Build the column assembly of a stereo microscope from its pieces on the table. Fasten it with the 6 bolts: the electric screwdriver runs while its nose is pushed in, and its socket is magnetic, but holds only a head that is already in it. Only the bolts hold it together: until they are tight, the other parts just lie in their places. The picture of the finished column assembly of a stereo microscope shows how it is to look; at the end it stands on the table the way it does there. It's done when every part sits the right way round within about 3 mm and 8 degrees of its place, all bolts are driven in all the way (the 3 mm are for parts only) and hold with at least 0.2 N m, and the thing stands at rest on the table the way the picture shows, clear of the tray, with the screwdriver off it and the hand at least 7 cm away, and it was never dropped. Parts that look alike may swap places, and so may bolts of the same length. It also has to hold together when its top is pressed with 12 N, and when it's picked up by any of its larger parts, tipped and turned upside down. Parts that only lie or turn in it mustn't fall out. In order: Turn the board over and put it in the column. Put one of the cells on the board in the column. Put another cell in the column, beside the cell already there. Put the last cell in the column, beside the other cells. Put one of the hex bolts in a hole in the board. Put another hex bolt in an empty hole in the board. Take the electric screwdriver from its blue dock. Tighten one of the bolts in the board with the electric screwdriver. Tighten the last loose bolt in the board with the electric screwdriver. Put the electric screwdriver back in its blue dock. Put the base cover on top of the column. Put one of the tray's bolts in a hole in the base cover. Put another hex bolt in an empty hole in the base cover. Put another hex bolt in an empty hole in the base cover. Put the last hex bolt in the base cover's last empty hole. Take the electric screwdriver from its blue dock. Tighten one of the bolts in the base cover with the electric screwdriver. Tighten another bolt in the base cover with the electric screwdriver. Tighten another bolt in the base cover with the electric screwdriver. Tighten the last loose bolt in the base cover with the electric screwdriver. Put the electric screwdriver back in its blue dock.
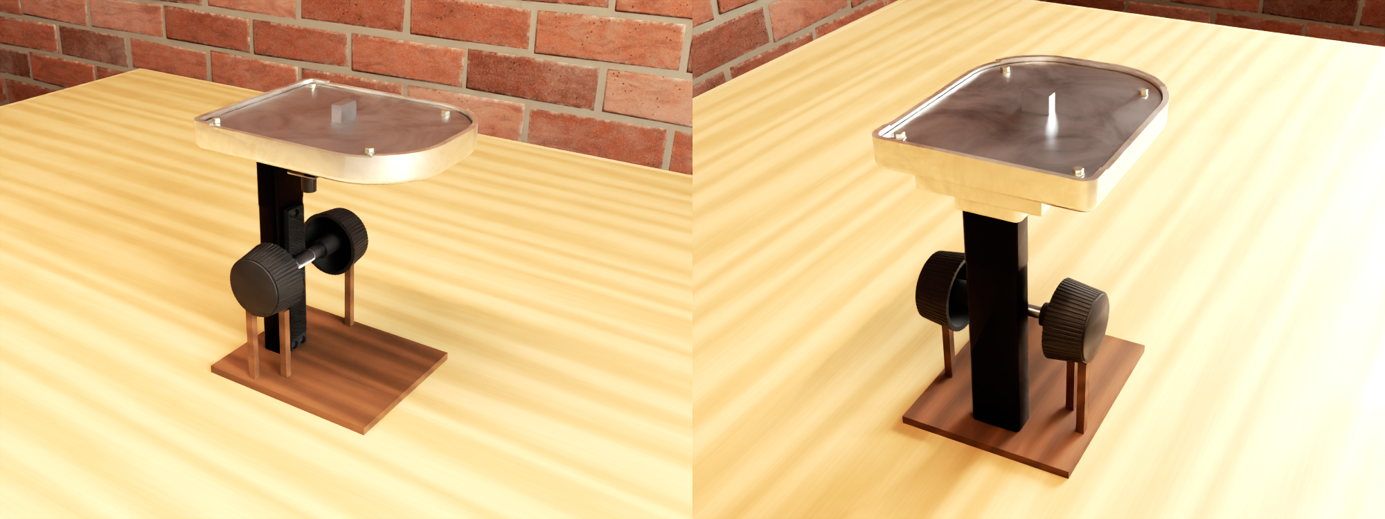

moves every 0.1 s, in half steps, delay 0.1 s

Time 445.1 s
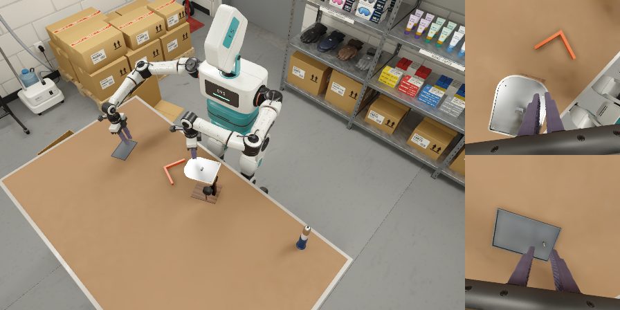C553 R343899582517598496518501598036e375810641 L451847513499600501491499600012e520791486

R503508504501482494500
R503512504500476490500
R503514504500472490500
R503514506500472490500
R503512504499480492500
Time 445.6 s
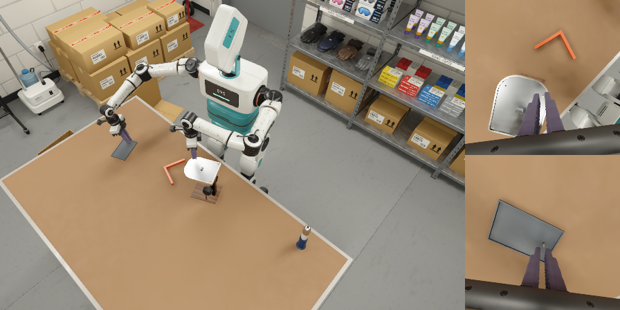C553 R344901582524597499500501600010e374813636 L451847513499600501491499600012e520791486

R503512504499488496500
R501512504
R500510502500498500500
hold
R500502498
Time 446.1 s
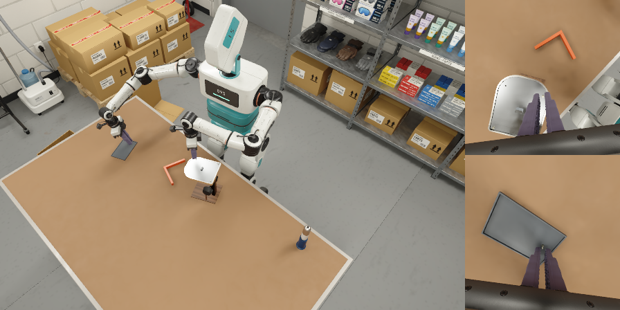C553 R344904583528596502489501599010e374815633 L451847513499600501491499600012e520791486

hold
R500502500
R500502500500500500503
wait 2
R500504500500500500494
hold
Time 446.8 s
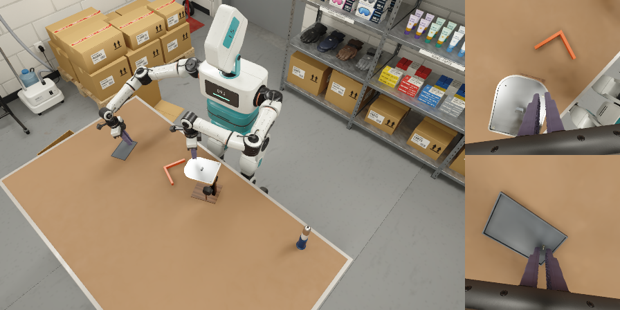C553 R344904583528596502489501599013e374815632 L451847513499600501491499600012e520791486

hold
R500502500
R500502500500500500495
hold
hold
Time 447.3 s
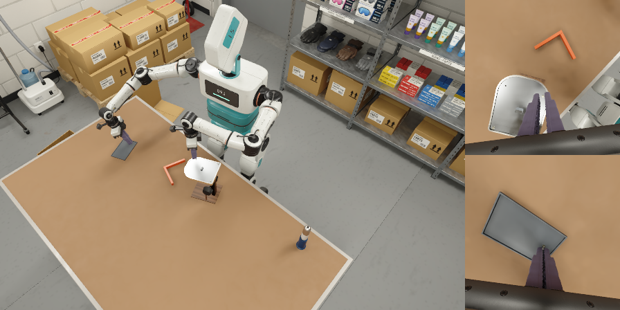C553 R344904583528596502489501599002e374815632 L451847513499600501491499600012e520791486

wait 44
L498500500500500500488
R500496500 L496500499502494500500
R502488498 L489500498504484499500
R505476495498498500500 L483498497506472501500
R511466490496494501500 L477498496508460501500
